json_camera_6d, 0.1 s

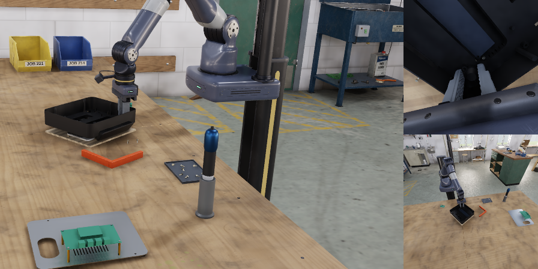R -268 -60 1947, -7 94 34, -48 -33 81, 27. Base. Camera 664, 8 -94 -33
{"arm": {"position": [-0.268, -0.060, 1.947], "rotation": [-0.872, 0.107, -0.477, -0.484, -0.332, 0.810], "gripper": 0.027}, "base": [0.000, 0.000, 0.000]}

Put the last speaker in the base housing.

{"arm": {"position": [-0.269, -0.060, 1.946], "rotation": [-0.872, 0.107, -0.478, -0.485, -0.331, 0.809], "gripper": 0.000}, "base": [0.000, 0.000, 0.000]}
